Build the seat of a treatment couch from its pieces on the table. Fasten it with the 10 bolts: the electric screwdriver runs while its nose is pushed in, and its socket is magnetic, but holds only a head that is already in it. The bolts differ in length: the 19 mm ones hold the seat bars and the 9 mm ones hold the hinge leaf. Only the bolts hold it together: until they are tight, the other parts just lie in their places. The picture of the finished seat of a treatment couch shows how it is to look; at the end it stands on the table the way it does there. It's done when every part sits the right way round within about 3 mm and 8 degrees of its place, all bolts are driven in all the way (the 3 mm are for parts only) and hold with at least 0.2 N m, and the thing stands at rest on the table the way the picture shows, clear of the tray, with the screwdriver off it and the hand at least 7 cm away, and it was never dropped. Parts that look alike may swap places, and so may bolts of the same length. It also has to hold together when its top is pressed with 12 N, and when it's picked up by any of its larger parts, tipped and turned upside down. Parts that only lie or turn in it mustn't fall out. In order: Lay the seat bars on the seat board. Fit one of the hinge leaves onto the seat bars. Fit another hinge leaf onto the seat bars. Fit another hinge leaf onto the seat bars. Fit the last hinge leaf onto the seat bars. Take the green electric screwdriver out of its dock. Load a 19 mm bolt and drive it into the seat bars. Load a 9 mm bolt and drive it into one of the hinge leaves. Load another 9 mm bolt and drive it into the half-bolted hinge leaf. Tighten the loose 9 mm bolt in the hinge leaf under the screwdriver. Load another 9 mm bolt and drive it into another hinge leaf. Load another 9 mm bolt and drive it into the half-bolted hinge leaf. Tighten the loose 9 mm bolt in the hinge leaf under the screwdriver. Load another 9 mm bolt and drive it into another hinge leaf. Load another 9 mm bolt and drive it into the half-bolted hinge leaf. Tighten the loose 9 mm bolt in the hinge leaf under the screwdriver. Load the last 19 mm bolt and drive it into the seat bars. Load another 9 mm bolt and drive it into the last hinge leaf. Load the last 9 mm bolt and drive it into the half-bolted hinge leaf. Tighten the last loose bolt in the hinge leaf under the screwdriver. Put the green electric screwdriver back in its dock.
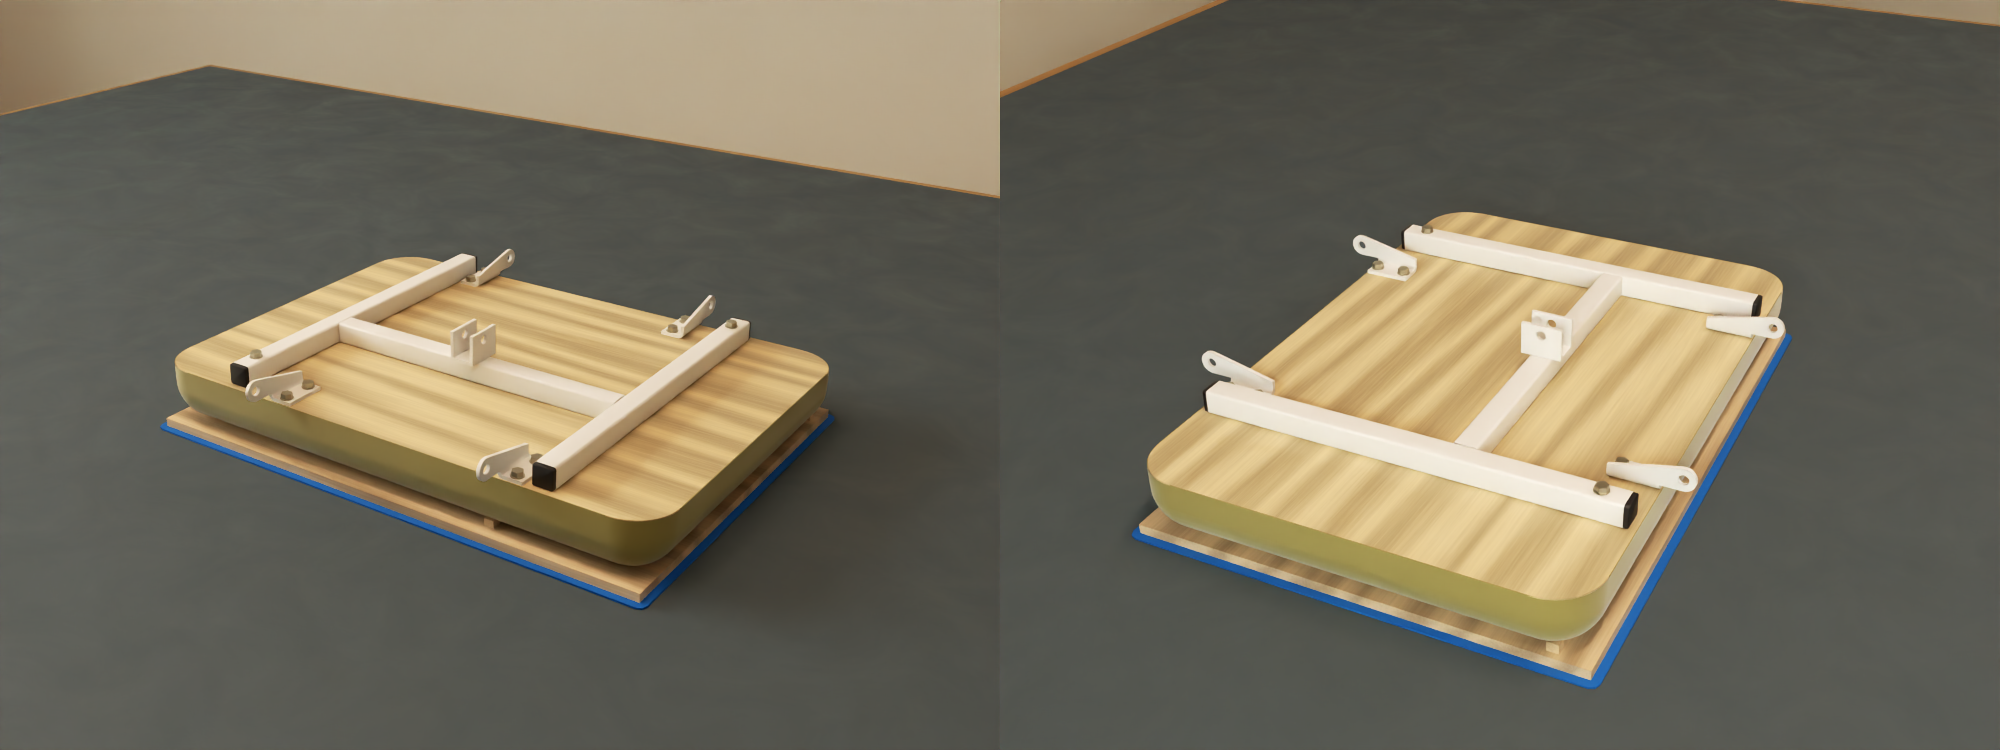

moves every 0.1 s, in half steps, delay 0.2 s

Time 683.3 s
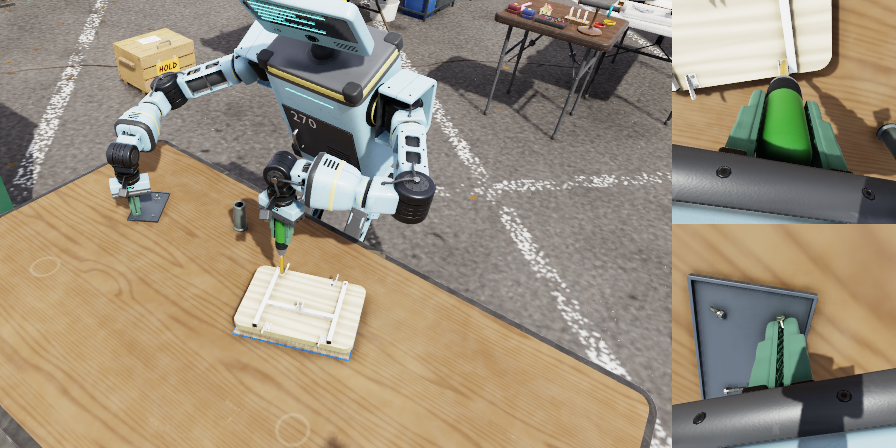C541 R361771564500600500407500464003e378701638 L481729498501600501417500556033e557678485

hold
hold
L500504500
hold
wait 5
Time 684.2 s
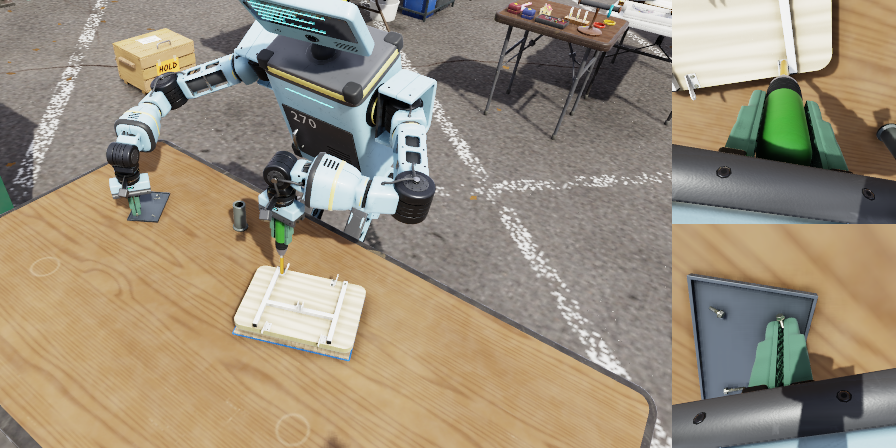C541 R361771564500600500407500464003e378701638 L481729498501600501417500556033e557678485

hold
hold
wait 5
L503504499
hold
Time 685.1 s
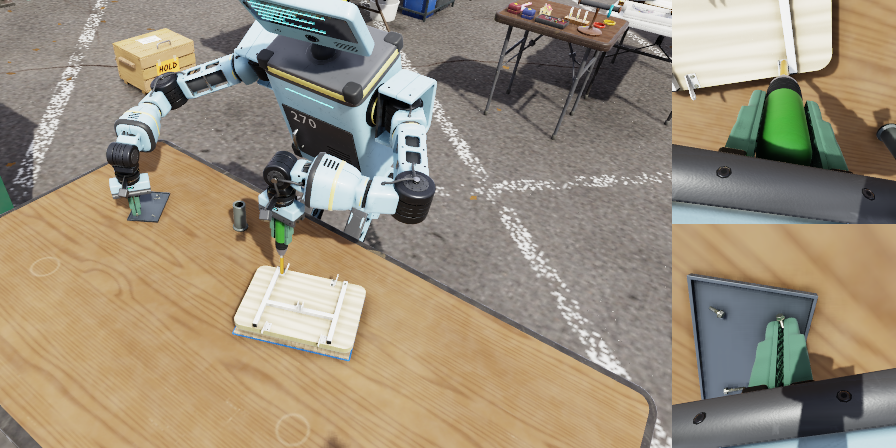C541 R361771564500600500407500464003e378701638 L481729498501600501417500556033e557678485

L503504497
L503504497
hold
hold
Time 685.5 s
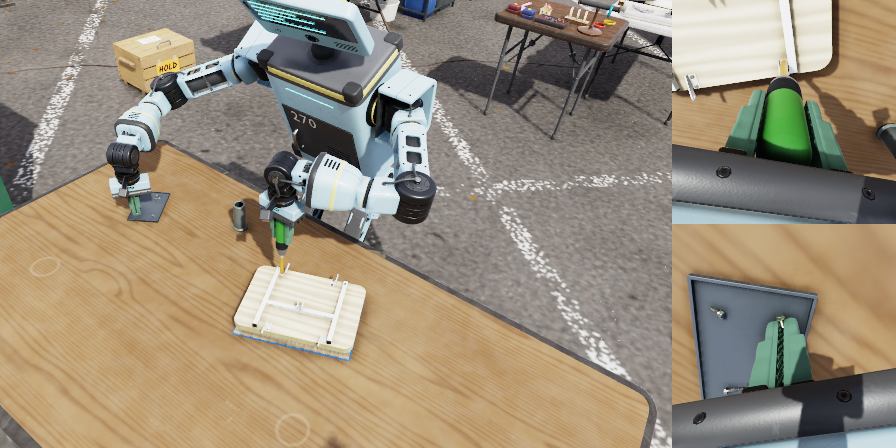C541 R361771564500600500407500464003e378701638 L481729498500600501417500556033e557678485

hold
hold
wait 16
R500494500
R502484501
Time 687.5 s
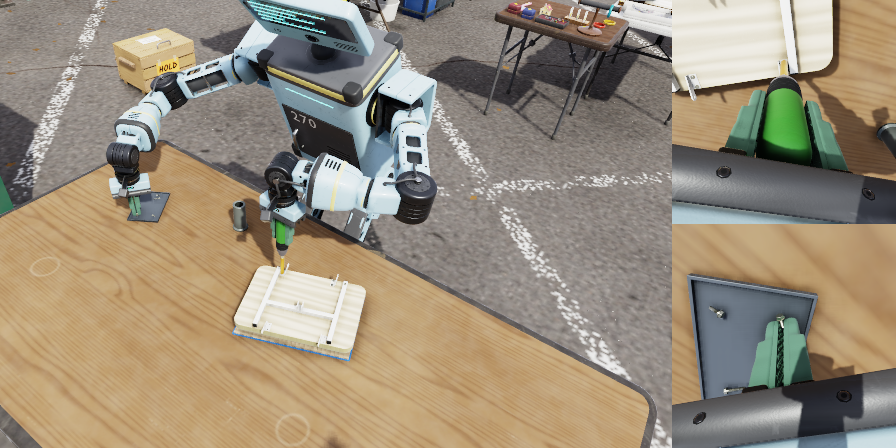C541 R361771564500600500407500464003e378701638 L481729497500600501417499556033e557678485

R510466493498496495500 L500504500
R524450485496492489500 L499504502
R546442477491486481500 L499506502
R567444468487480470500 L499510502
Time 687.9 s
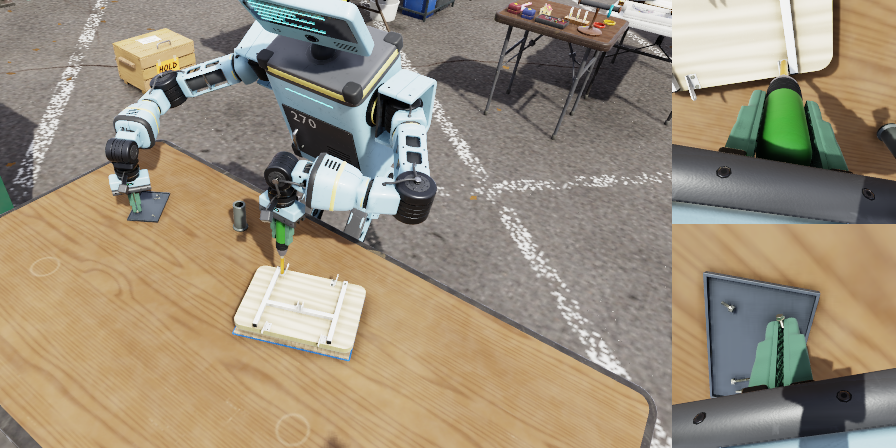C541 R363764563504600498408503461003e377699638 L481729498500600501417500556033e557678485

R579456461483476464500 L500510500
R586470455480472462500e502508486 L500510500
R591482458476472461500
R596488457472474459500
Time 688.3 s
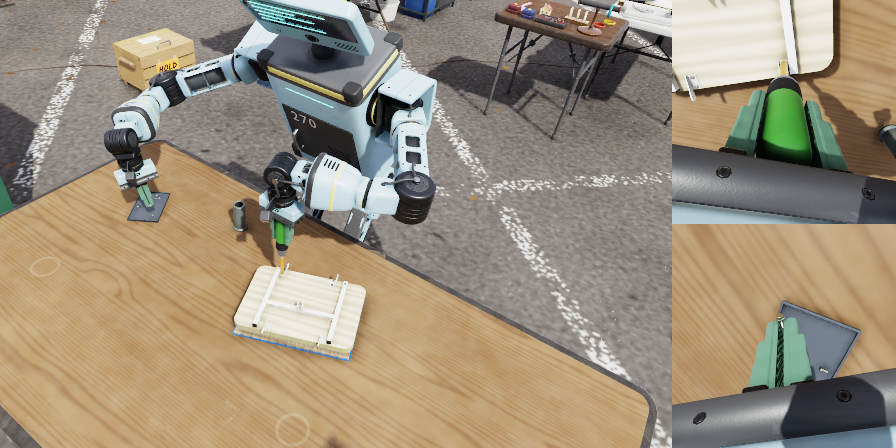C541 R380754555530595489420519444003e377699636 L481730498501600500417500556033e557679485

R598492456470474460500
R599492455469476462500
R599484455466478463500
R597476454464480462500
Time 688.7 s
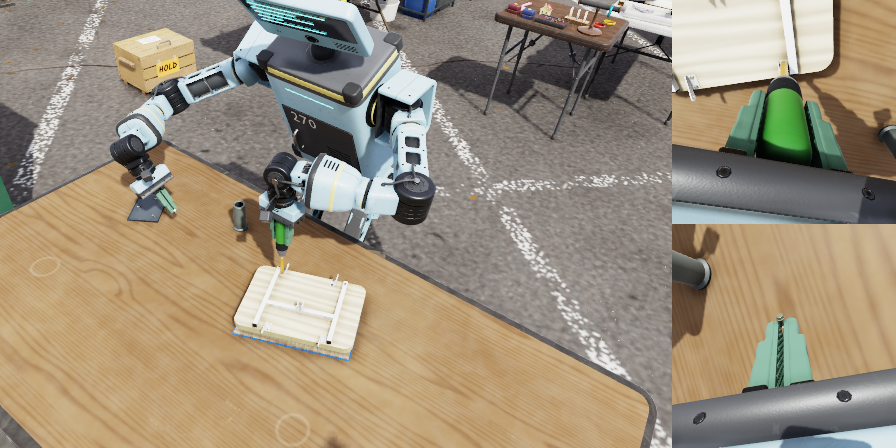C541 R399752546556580480437526426003e380705634 L481730498501600500417501556033e557679485

R595468455462480463500e528538477 L500508500
R592464456461482465500
R589464457461486465500
R586470460462488468500 L500510500
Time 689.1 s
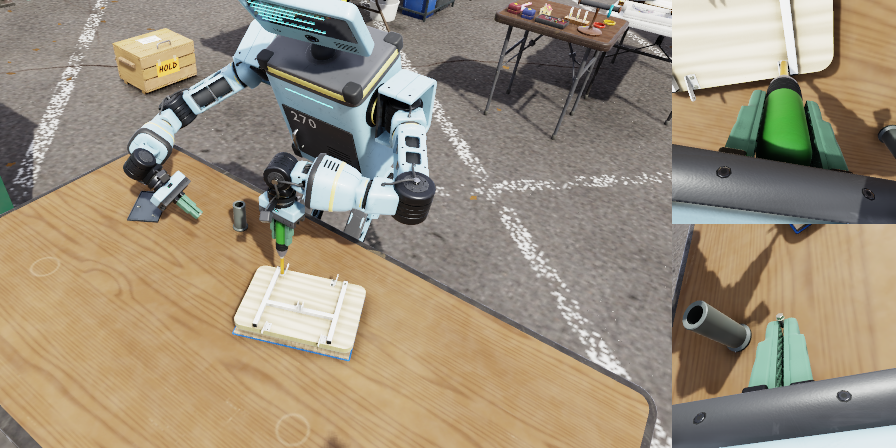C541 R423745535581551471458516410003e387716628 L481730498501600500417500556033e557679485

R573476465468492475500
R558486473478496481500
R538494484488498488500
R521498492
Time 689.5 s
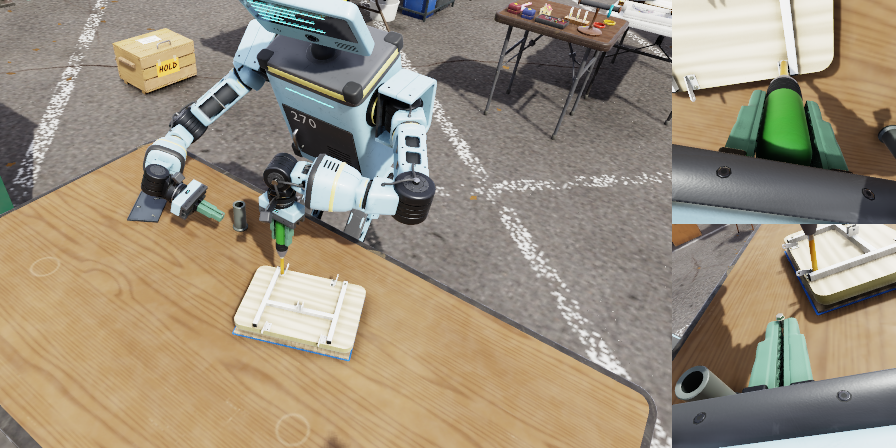C541 R439740528591526468466501406003e395725622 L481730498501600501417500556033e557679485

R509500495
R503502499500500500500
R500502500 L498508499
hold
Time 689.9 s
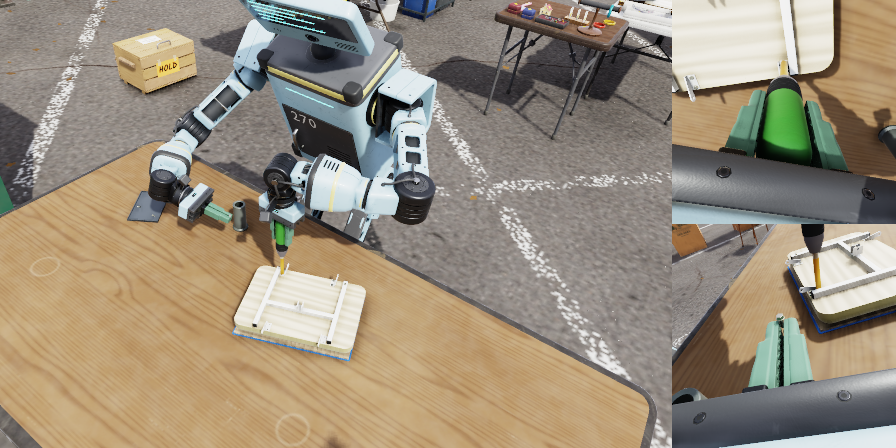C541 R442740527592523468467500406003e397727621 L481730498501600501417500556033e557679485

L500508500
L501508503
hold
hold
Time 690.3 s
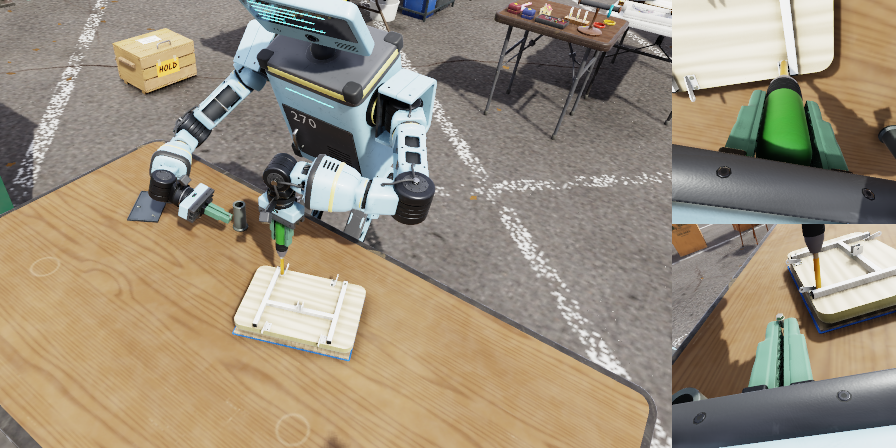C541 R442740527592523468467500406003e397727622 L481730498501600500417501556033e557679485

hold
L500508500
hold
hold
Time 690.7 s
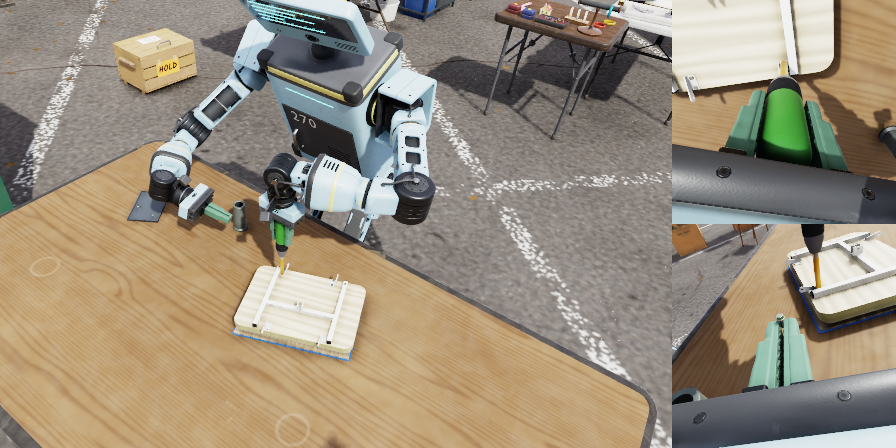C541 R442740527592523468467500406003e397727622 L481730498501600500417501556033e557679485

hold
hold
hold
L498508499
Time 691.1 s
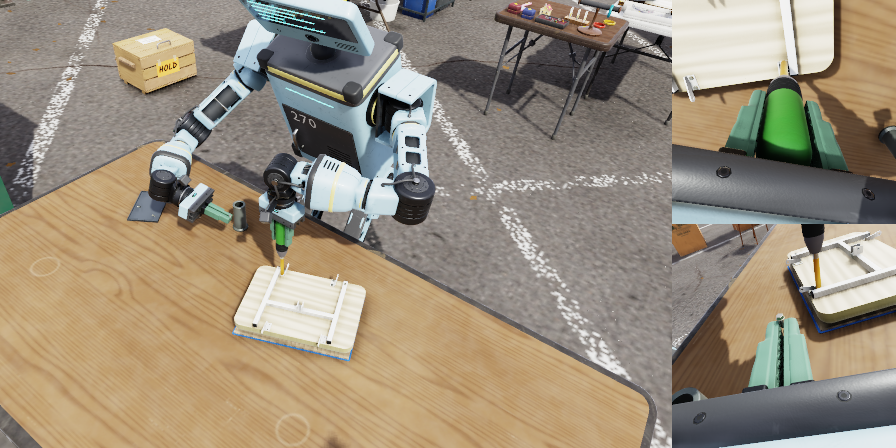C541 R442740527592524468467500406003e397727622 L481730498501600500417501556033e557679485

hold
hold
L500508500
hold
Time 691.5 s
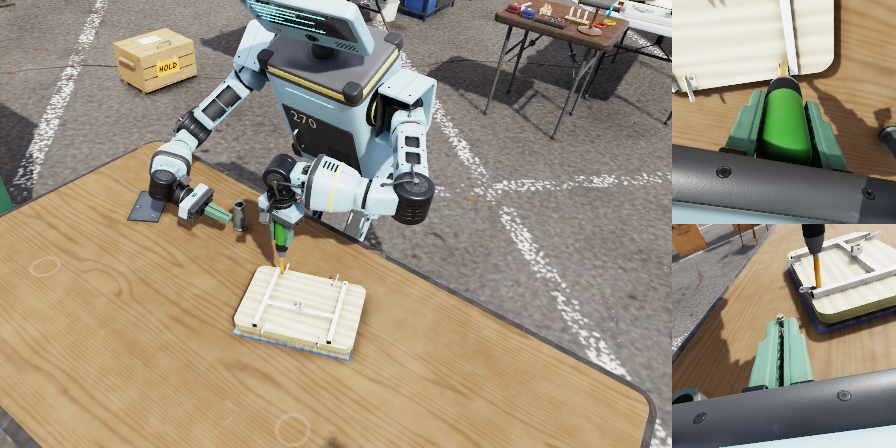C541 R442740527592524468467500406003e397727622 L481730498501600501417501556033e556679485

hold
hold
hold
hold
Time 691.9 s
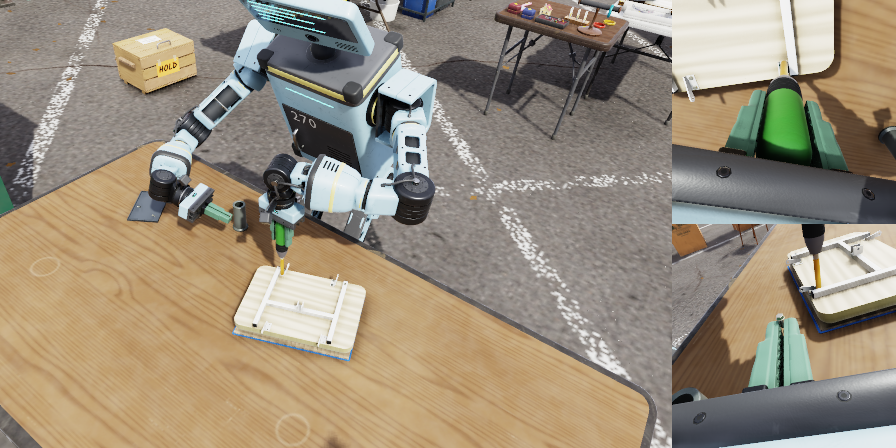C541 R442740527592524468467500406003e397727622 L481731498501600501417500556033e557679485

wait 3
L498506499
L498504499
L500502500
L499502502
L499502502
hold
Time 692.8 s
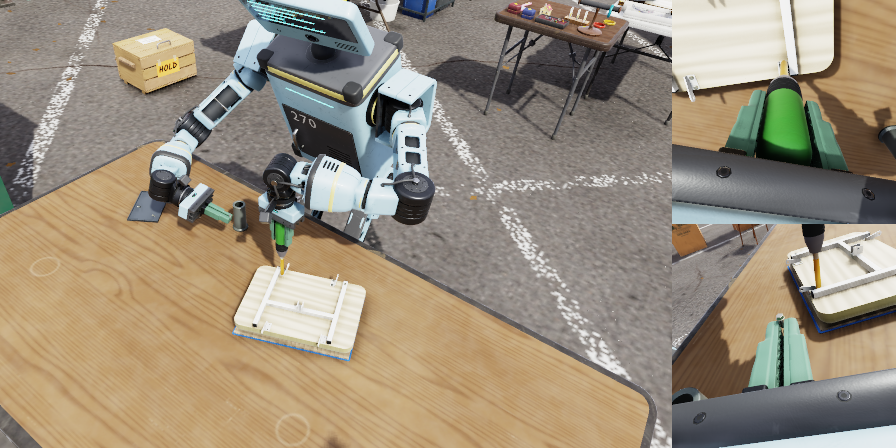C541 R442740527592523468467500406003e397727622 L481730498501600501417501556033e556679485

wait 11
L498502499
L498500499
L500496500
L500492504
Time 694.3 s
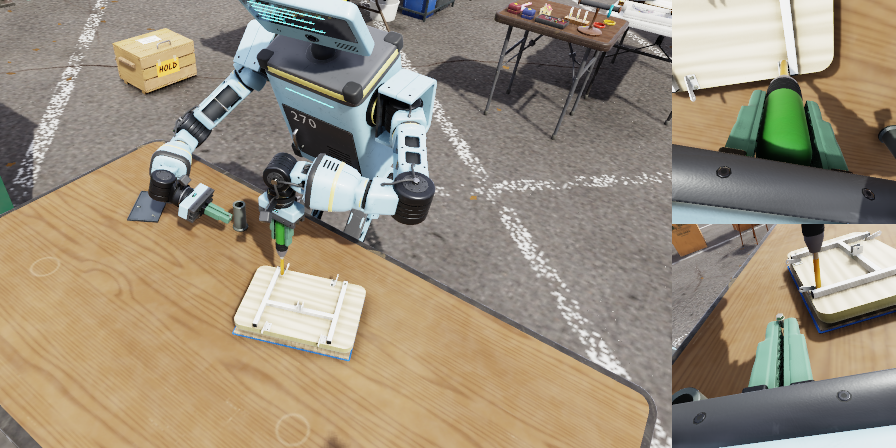C541 R442740527592524468467500406003e397727622 L481730498501600500417501556033e556679485

L502488510
L503488517
L504496520
L505504513
